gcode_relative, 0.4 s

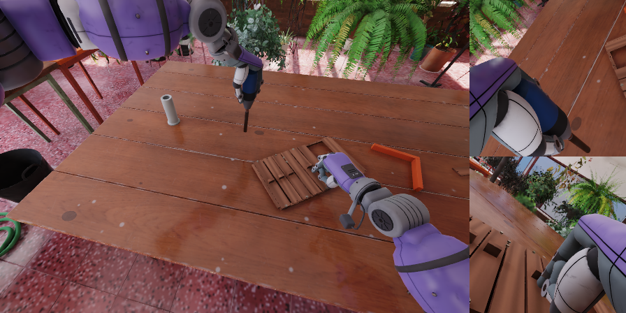R 551 -147 27, 48 27 -84, 73 42 54, 0, tips 21 44 81, 17 47 124, 7 44 75, -10 40 66. L 629 86 197, 0 0 -100, -81 59 -1, 25, tips 15 -26 124, 21 -69 125, 4 -64 124, -12 -64 122. Base. Head 13 50. Camera 181 17 479, 63 14 -77, 22 -97 0

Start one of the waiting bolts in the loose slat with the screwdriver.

T2 G91 G1 X-17.1 Y-81.1 Z-18.6 A-0.4 B0.3 C-14.0 S10.4
